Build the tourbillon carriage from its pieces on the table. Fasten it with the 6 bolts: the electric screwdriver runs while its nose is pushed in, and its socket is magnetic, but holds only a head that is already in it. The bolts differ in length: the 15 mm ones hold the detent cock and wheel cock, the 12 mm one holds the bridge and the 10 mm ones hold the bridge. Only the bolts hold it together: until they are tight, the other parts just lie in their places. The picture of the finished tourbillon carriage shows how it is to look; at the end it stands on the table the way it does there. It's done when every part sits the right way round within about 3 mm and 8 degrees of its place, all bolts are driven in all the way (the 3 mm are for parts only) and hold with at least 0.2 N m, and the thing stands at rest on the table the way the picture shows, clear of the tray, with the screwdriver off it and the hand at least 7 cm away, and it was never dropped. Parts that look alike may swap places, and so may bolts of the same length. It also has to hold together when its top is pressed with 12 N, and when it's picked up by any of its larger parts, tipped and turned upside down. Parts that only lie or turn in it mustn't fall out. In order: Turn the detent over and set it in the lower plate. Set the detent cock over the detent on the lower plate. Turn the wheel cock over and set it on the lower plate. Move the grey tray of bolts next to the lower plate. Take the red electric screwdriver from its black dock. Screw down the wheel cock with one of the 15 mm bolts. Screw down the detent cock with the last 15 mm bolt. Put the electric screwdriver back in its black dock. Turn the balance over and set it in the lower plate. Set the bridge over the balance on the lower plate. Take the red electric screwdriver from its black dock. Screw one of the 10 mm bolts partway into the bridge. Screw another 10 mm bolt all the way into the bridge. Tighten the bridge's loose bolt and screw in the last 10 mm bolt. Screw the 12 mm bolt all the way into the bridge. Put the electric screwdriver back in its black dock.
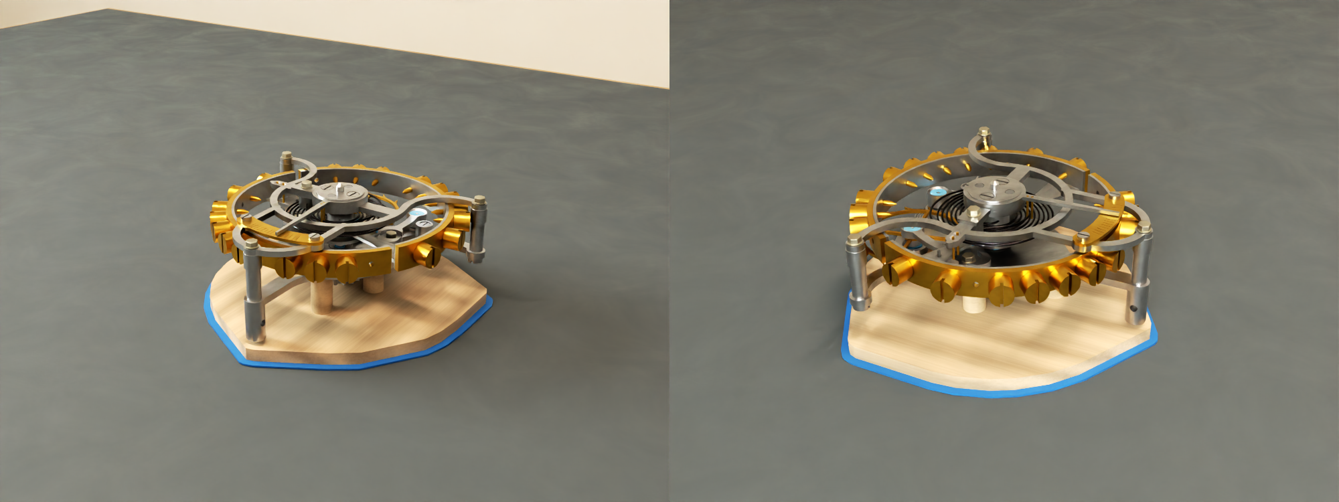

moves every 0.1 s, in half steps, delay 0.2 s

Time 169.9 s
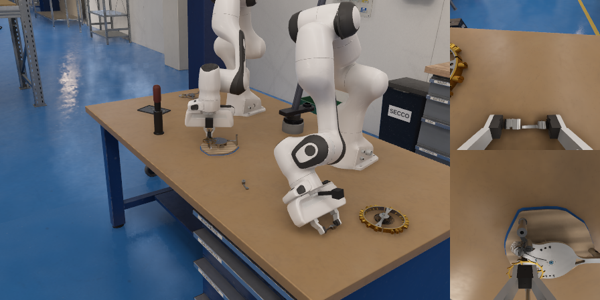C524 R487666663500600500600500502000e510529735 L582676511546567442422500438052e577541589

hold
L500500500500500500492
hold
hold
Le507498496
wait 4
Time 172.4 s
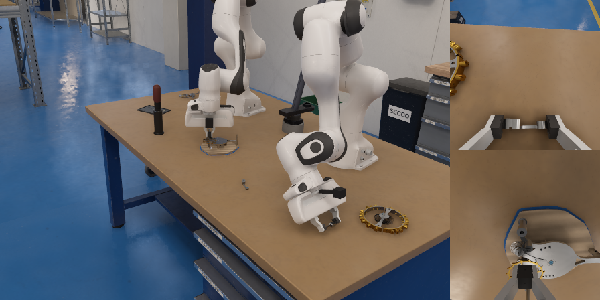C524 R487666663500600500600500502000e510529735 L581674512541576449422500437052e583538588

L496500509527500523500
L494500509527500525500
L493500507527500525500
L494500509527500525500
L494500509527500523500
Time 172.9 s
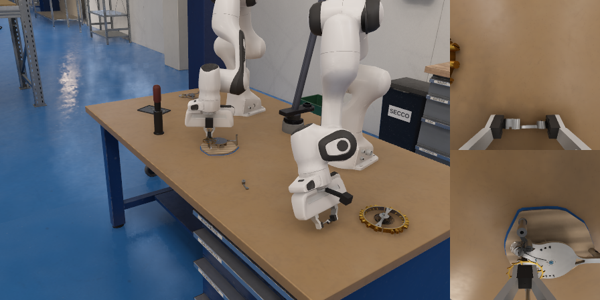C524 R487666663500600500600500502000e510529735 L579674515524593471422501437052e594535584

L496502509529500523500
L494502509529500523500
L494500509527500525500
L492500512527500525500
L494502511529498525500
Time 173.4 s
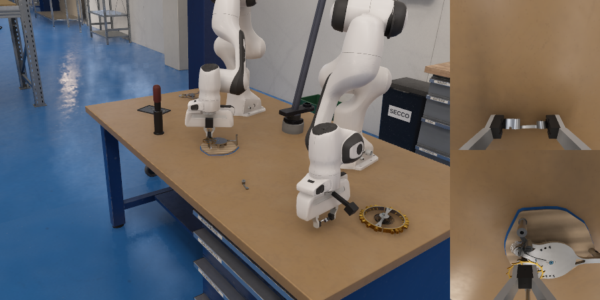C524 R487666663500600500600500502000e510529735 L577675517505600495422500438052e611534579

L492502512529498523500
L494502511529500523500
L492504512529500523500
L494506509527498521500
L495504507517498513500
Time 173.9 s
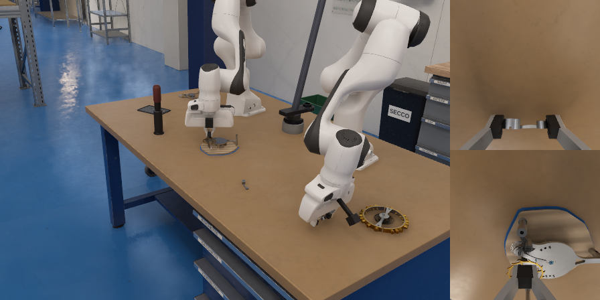C524 R487666663500600500600500502000e510529735 L575675520484597519422500438052e626538574

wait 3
L500500500
hold
hold
L500506500
L500510500
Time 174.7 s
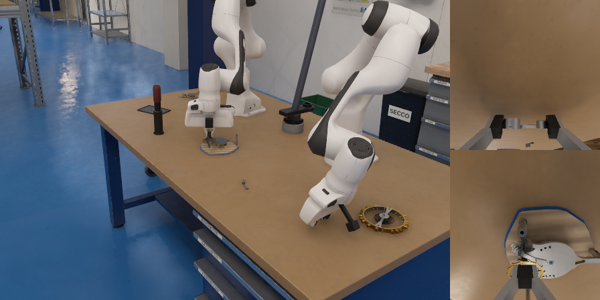C524 R487666663500600500600500502000e510529735 L575675521479594526422500437052e630540572

L500510502
L500506500498500500514
L500504500
hold
hold
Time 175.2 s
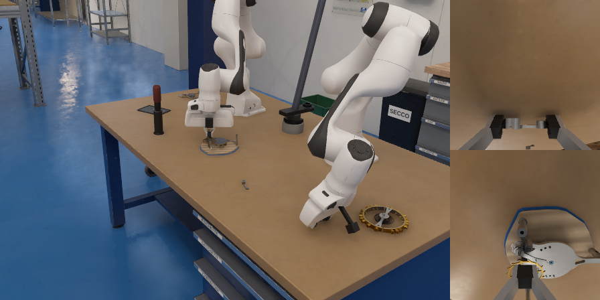C524 R487666663500600500600500502000e510529735 L575677521479594526422499437052e630542571

hold
hold
hold
hold
hold
hold
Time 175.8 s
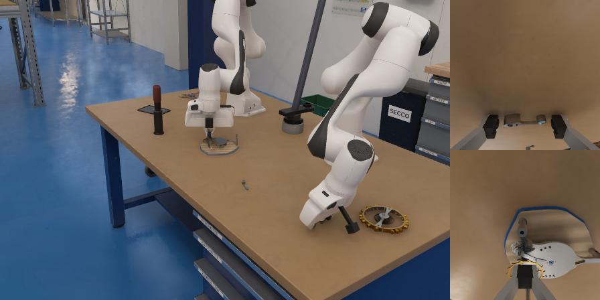C524 R487666663500600500600500502000e510529735 L575677521479594526422499437066e630542571

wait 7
L500496500
L500484500500502500500
L500472500496514501492
L502466502486540501500
L505472503478566502500
L505480505474580501492
L507490507475584499500
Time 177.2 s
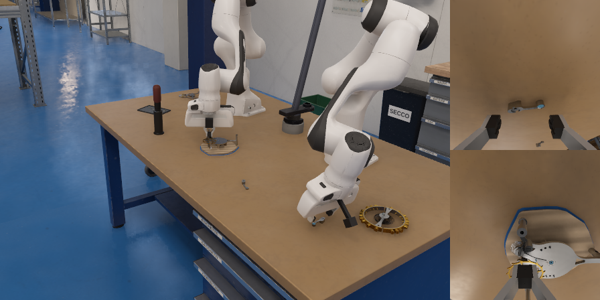C524 R487666663500600500600500502000e510529735 L575671521484596522408494460058e629537576

L505490507479586496492
L505492507482584493500
L505490505484584493492
L505494507488574492500
L505494503493556493492
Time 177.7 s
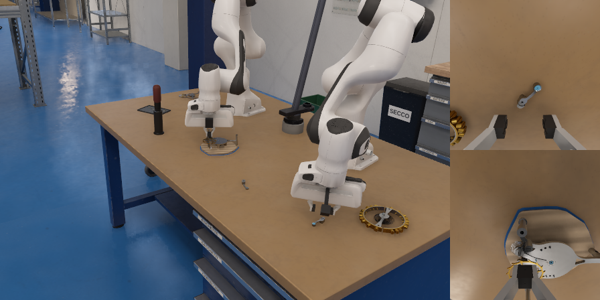C524 R487666663500600500600500502000e510529735 L577669523499599511405495530038e628534579

L503498504495534495500
L502498502498514498496
hold
hold
hold
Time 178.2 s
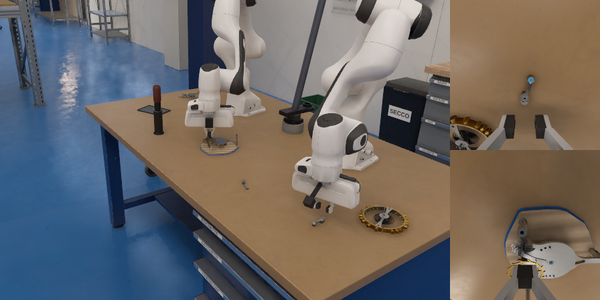C524 R487666663500600500600500502000e510529735 L578668524506600504422502563025e626532581

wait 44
L500506500
L500520500500502500500
L500532500500504500500
L502532502500504500500
L502524502500504498500
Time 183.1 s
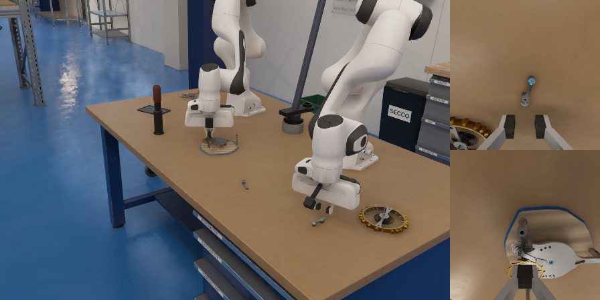C524 R487666663500600500600500502000e510529735 L578670524505600505422501563025e626534578

L502518500
L500514500
L500510500
L500508502
L500506500
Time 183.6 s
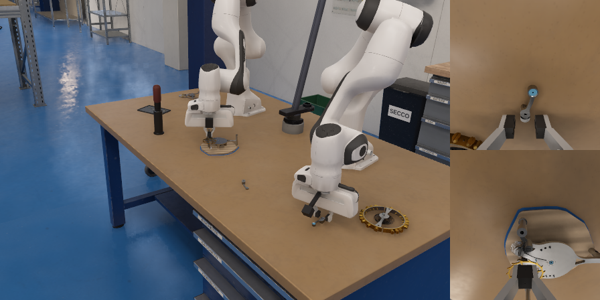C524 R487666663500600500600500502000e510529735 L578676524506600504424502564025e626537575

L500506500500500502492
L500502500
hold
hold
L500500500500500498493
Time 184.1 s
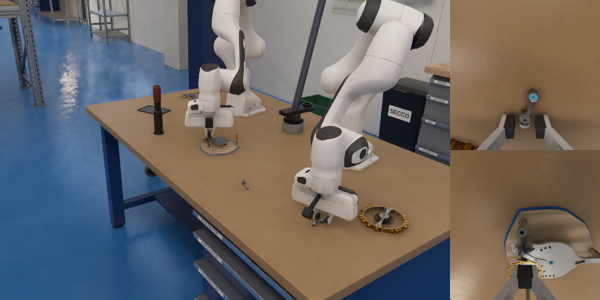C524 R487666663500600500600500502000e510529735 L578677524506600505424501565017e626538574

hold
L500500500500500500495
hold
hold
hold
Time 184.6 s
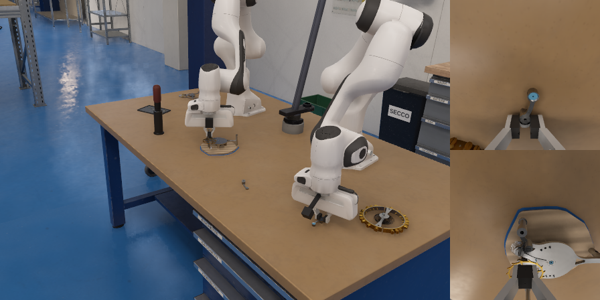C524 R487666663500600500600500502000e510529735 L578677524506600504424502564012e626538574

hold
hold
hold
Le482494503
hold
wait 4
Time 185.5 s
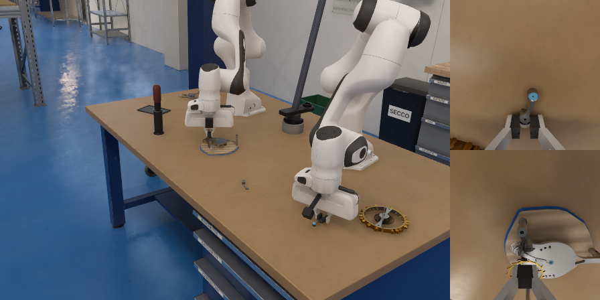C524 R487666663500600500600500502000e510529735 L578677524506600504424502564012e624537575

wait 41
R500488500 L500486500
R500470500 L498470502
R500446500 L491448508
R499428506 L483438520500502500500
R499416527 L465442541500504500500
R498412553 L448458565500506500500
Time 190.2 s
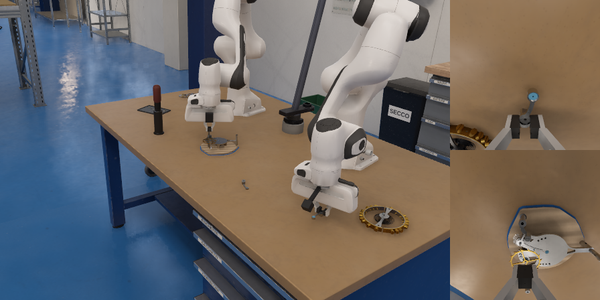C524 R487656663500600499600500502000e512524742 L576668526506600504424502565012e623531582

R498414572 L432472581500508500500
R493418581 L429478583500510502500
R484430587504498499500 L427480586502510502500
R471442589 L427480586500510502500
R457456592 L428480588500510502500
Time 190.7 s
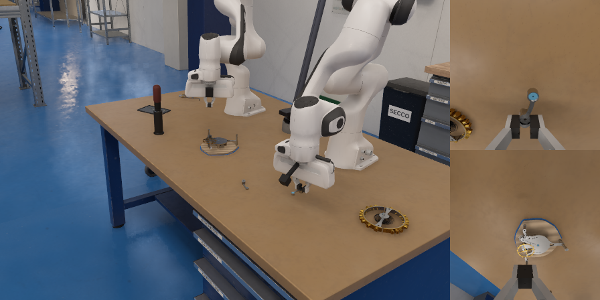C524 R485635681500600499600500503000e515514771 L560660545505600504428501570012e616523594

R443464595 L430480587500508502500
R433472593 L430482587500508502500
R426480590502500500500 L428484590500510502500
R422488589502498500500 L431488593502510502500
R419496587e507508544 L433490595500510502500
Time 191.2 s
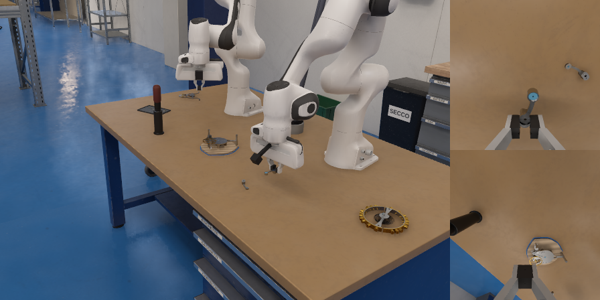C524 R471626704500600500600500503000e519514794 L541655568504600503434500575012e608519604

R414506582 L437492596500510502500
R411518575 L440492597500510502500
R408532561 L444492599500510502500
R405546547 L444494601500510502500
R409562532500500502500 L447496602500510502500
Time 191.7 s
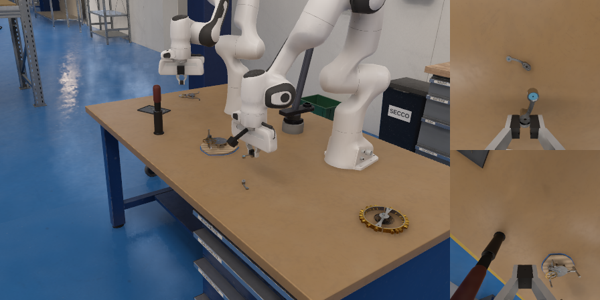C524 R449628724501600500600499505000e517515797 L525653593503600502441500580012e602518610

R417570523 L447500602503508504500
R434562515 L449500602503510504500
R453544509 L453502601502510502500
R472524503500500502500 L453502601500510502500
L455506601500508502500
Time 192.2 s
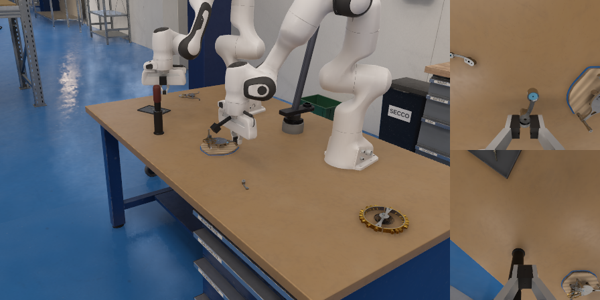C524 R430642729501600500600499505000e504515777 L512652620502600503448499585012e594521610

L460506606500510502500
L465504611500510502500
L465504611501510504500
L464506607501508504500
L465510601500508502500
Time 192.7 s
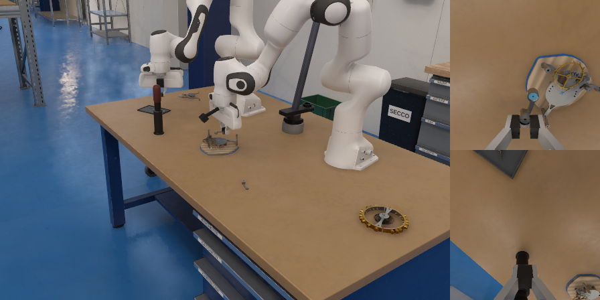C524 R429644729500600500600500505000e503515774 L502654647501600502455499589012e582526611

L466514594498508502500
L475530570498506502500
L486546542501504504500
L494552513
L500544502
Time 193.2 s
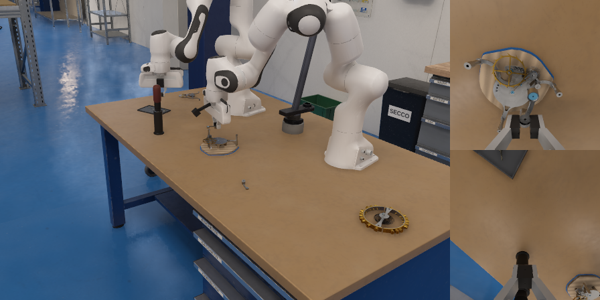C524 R429644729500600500600500505000e503515774 L494660668500600501460499592012e568535615

L502526498
L500510498500500500500
L500502498
hold
hold
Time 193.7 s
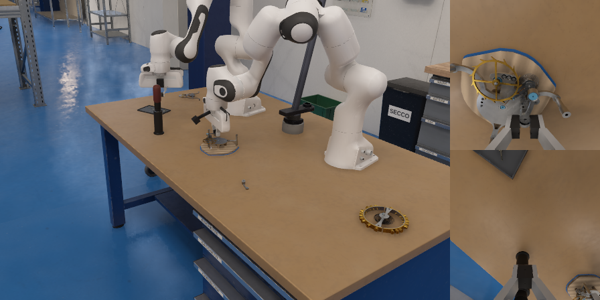C524 R429644729500600500600500505000e503515774 L494666668500600502460498592012e564539615

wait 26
L500504498
L500510498498502498500
L500512498
L500508500
hold
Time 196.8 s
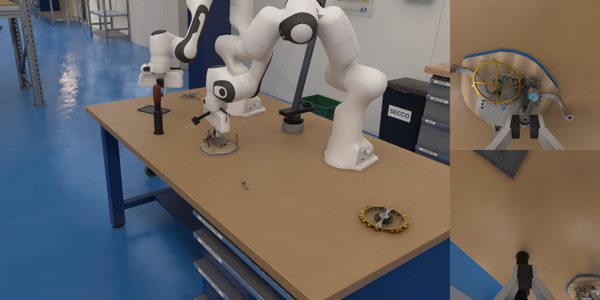C524 R429644729500600500600500505000e503515774 L494668668500600501461499592012e563540615

L500504498
L500506498
hold
L500506500
hold
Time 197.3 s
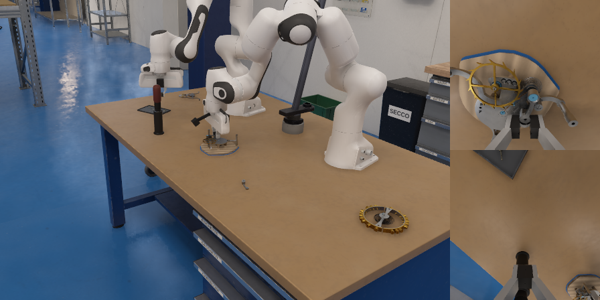C524 R429644729500600500600500505000e503515774 L494668668500600501461499592012e563540615

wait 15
L500504498
L502502498
hold
L500502500
hold
L498500502
hold
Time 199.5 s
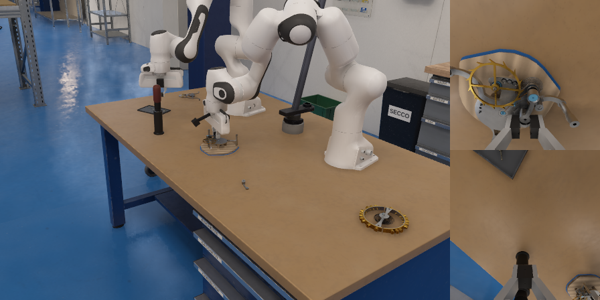C524 R429644729500600500600500505000e503515774 L494669668500600501461499592012e563540615

L498498500
L498498498
hold
L500500498
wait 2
L502500500
L500500500
hold
L498502500
hold
L500502500
hold
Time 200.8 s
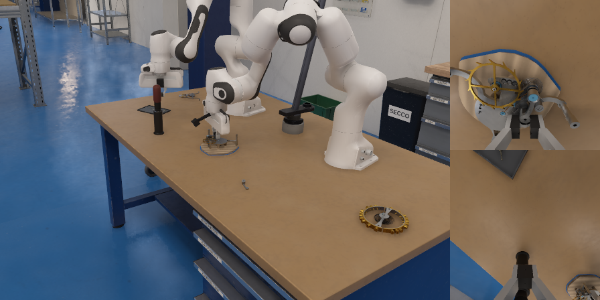C524 R429644729500600500600500505000e503515774 L494669668500600501461500592012e563540615

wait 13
L500502500
L500504500
hold
hold
L500502500
L500500500500500500514
L500500500500500500504
hold
L500498500500500500492
